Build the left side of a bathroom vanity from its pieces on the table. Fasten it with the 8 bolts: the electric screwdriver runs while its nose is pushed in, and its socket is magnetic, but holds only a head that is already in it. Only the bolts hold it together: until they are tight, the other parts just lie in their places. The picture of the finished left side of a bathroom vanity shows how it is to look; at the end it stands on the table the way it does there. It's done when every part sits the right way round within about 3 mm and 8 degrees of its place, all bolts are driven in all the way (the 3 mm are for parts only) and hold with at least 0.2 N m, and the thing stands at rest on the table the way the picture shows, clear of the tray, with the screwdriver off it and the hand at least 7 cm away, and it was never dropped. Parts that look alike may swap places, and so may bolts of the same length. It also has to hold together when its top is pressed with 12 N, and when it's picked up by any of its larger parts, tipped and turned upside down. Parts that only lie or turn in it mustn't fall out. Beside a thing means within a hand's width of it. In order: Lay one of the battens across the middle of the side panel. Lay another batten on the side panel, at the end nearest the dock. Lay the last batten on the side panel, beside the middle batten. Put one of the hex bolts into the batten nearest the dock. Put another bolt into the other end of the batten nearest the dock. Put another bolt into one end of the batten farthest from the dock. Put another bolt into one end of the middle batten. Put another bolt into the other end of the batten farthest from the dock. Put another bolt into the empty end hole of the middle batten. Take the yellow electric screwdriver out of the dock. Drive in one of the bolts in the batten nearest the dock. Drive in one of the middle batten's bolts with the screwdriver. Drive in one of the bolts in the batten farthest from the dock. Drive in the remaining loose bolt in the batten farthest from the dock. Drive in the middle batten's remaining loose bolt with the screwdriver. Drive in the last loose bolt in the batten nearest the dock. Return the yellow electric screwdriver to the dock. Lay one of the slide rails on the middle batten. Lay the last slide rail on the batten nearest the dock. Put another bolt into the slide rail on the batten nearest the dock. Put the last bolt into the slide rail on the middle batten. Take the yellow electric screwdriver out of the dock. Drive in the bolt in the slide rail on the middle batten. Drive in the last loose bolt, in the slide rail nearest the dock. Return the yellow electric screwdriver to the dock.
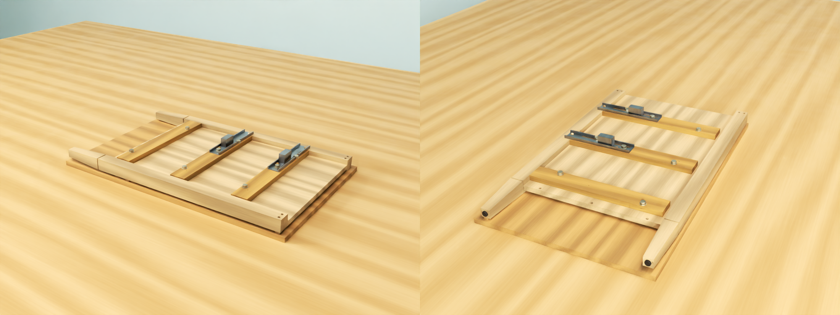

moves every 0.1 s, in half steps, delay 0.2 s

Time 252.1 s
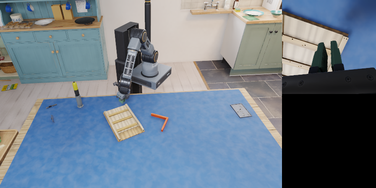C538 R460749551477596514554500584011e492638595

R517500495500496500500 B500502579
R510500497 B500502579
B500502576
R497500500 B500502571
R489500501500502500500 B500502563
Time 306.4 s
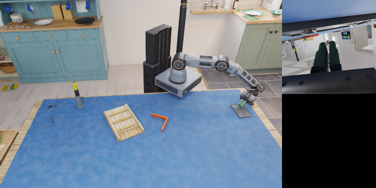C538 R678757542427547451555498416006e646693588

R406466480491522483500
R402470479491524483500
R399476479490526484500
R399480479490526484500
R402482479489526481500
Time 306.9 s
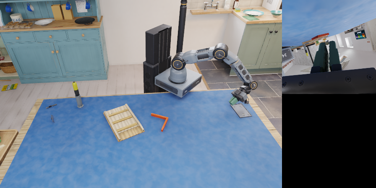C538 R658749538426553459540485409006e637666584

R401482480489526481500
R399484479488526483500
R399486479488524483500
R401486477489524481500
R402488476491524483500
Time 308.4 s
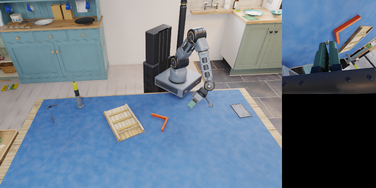C538 R579740523441580486462457418006e588632575

R399498479488524483500
R398498481488524483500
R399500479490524484500
R399504476490524484500
R399506476488524483500
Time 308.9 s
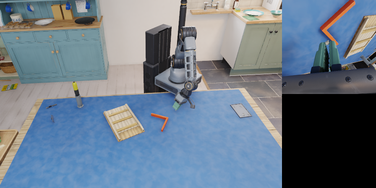C538 R550740518454588489436458436006e573630576

R401504477488524483500
R402500479488524483500
R402500479488524483500
R402502482490524484500
R404504480490524484500
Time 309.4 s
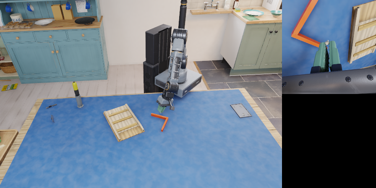C538 R523741513466593489417465457006e560632573

R404504480488524483500
R402504479488524483500
R402508479488522483500
R402512479488522483500
R404510480488524483500
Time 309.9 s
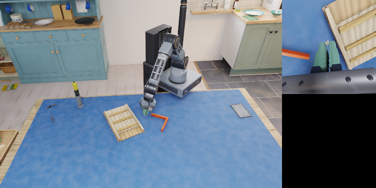C538 R497742508478597486405476480006e545638570

R405510481490524484500
R409514479490522484500
R416518480491520485500
R427518483491518488500
R436516488492516491500
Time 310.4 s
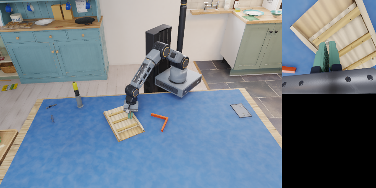C538 R474745504489597480401489500006e529652566

R446518491493512492500
R459520493495510493500
R477520497
R490518500498502499500
R497510500
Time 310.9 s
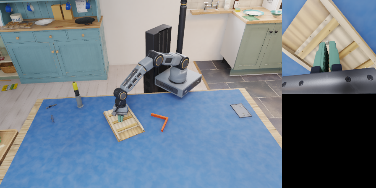C538 R458750501495597476401498514006e518667564

hold
hold
R500500500
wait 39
R501504498
R500518497
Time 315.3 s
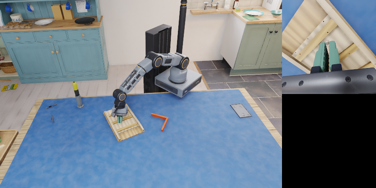C538 R457752501495597475401499515006e517669564

R499530494
R499534492
R500532490
R501526493
R500516497
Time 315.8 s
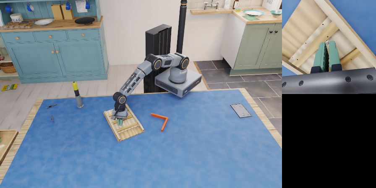C538 R457758499496597475401499515006e516673563

R500506500
hold
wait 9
R503502500
R503504500
R503506500
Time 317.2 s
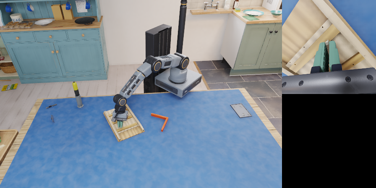C538 R457762499495597475401499515006e516676562

R500506500
R500506500
R499506502
hold
hold
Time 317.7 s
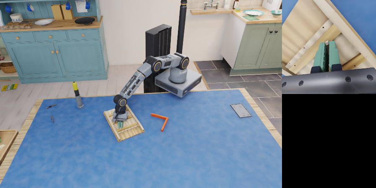C538 R457763499495597475401499515006e516676561

R500508500
hold
hold
R500506500
R500500500
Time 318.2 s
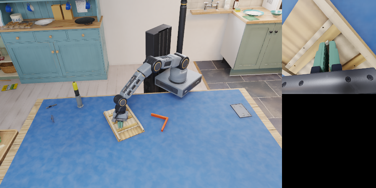C538 R457763499495597474401499515006e515676562

R497496500
hold
R499498502
hold
R502498501
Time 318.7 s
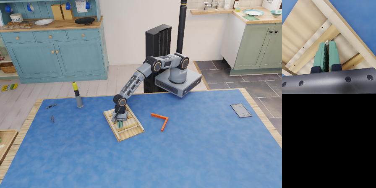C538 R457762499495597475401499515006e515676562

hold
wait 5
R500502500
R500504500
R500504500
R500504500
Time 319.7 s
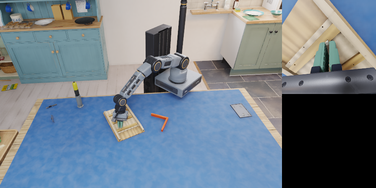C538 R457762499495597475401499515006e515676562

R500506500
hold
R500502500
hold
hold
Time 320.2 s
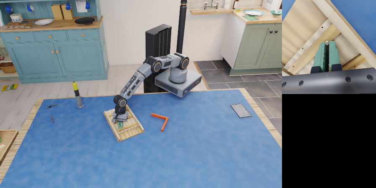C538 R457764499495597475401499515006e515677561

hold
hold
R502500501500500500514
R500500500500500500505
hold
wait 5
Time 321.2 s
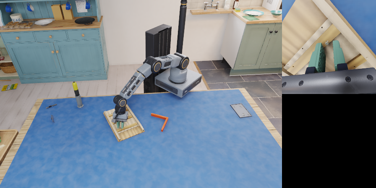C538 R457764499495597475401499515014e515677561

hold
hold
hold
hold
hold
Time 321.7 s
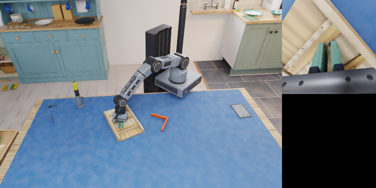C538 R457764499495597475401499515011e515677561

hold
hold
hold
hold
hold
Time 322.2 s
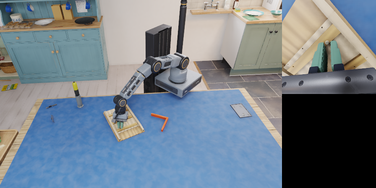C538 R457764499495597475401499515011e515677561

hold
hold
hold
hold
hold
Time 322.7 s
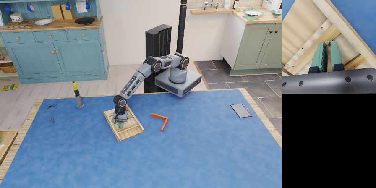C538 R457764499495597475401499515011e515677561

hold
hold
hold
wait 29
R502496501
R502484501
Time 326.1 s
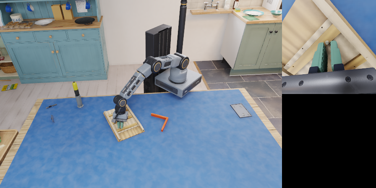C538 R457764499495597475401499515011e515677561

R504468501501500498500
R519458505508500499500
R541456509518500496500
R566456514529500495500
R582460519537500496500
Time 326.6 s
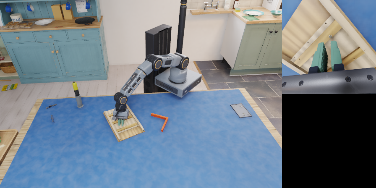C538 R460757500496598479401499515011e517672562

R595468524541500494500
R602476529543500493523
R604482529543500493500
R607484529541500494500
R609486527541500494500
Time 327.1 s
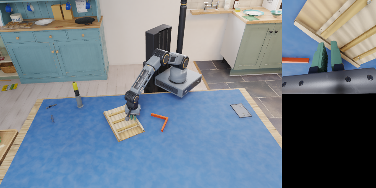C538 R483748505501599512401499515011e528661559

R604486526541500494500
R604490526538500494500
R604490529536500493500
R603490528535502494500
R600492525533502493500
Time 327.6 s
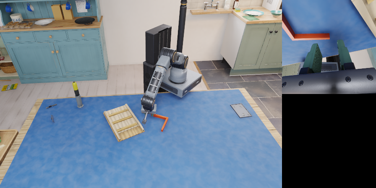C538 R511744512505589545401499514034e540656554

R599494527532500495500
R602496529529500495500
R604496526528502494500
R602496522528504494500
R603496525525504494500
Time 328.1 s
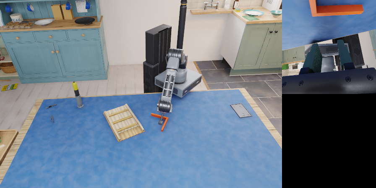C538 R537742519509573568401498515034e551656550

R603496531522506495500
R604496533521508496500
R605500532519510495500
R606500527517512495500
R607500526514512496500
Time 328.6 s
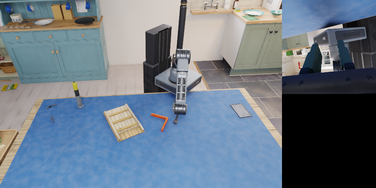C538 R564741526515557581402499519034e562656547

R607500526511514496500
R608502524508514496500
R607502526505516497500
R606502527504518498500
R606502527501518498500
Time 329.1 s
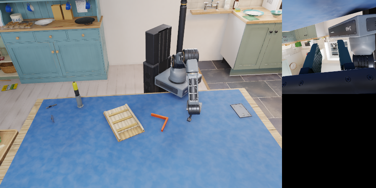C538 R592741532526548584405499530034e574655547

R606502527500518500500
R607506529500520500500
R607508529498520499500
R606508527498522499500
R606510527500522500500
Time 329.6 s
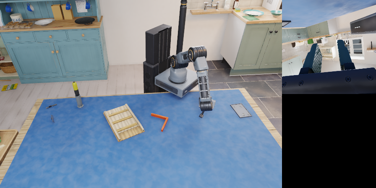C538 R620743540538548579410499544034e586653550

R604514526500524500500
R601516527498524499500
R600516525500524497500
R602516522501524498500
R596520520500524500500
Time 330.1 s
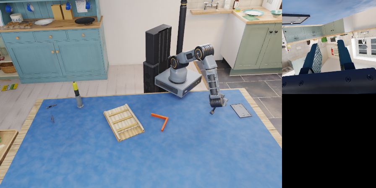C538 R647746547553548570421499561034e598652555

R586522520498524499500
R575526518498522499500
R566532514500518500500
R551534510500514500500
R536534506498510499500
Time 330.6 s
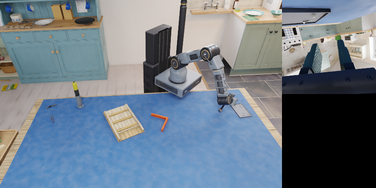C538 R669751552565548559433499574034e609656559

R519530502498506499500
R507524501
R501514498500502500500
hold
hold
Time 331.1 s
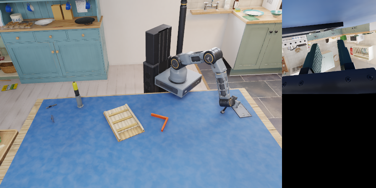C538 R677759554569548555438500578034e615662559

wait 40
R500502500500500500481
R501508498
R502514497
R501516496
R499516494
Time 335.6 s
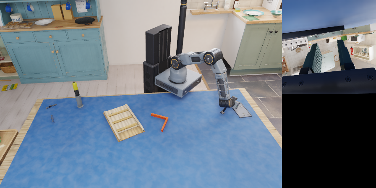C538 R677760553569548554438500579034e615663558

R498514496
R500510497
R500508500
R500508500
R500508500
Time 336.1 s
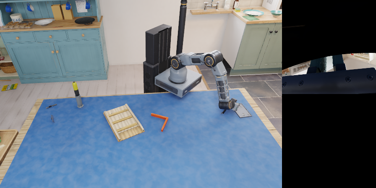C538 R677764552569548554438500579015e616666557

R500506500
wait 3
R500506503
hold
hold
R500502500
R500500500499500502485
R500498500
hold
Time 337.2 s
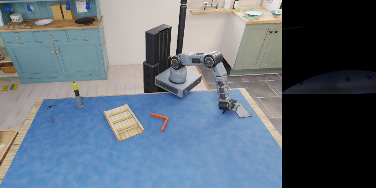C538 R677764552569547554438500579015e616667556

hold
hold
hold
hold
hold
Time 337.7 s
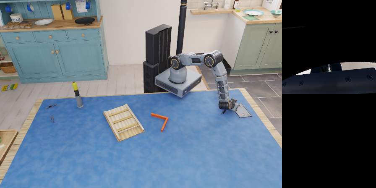C538 R677764552569548554438500579006e616666557

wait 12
R498492499
R498478499
R490464497500506500500
R472458493500512500500
R450456489500520500500
R430456485501528498500
R413460485500532500500
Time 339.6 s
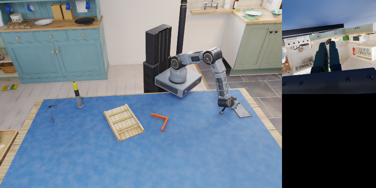C538 R674758552571548551442500581006e613660558

R406464484500534500500
R404470483502536501500
R404478483502536501500
R402484482500536500500
R401486480500534500500
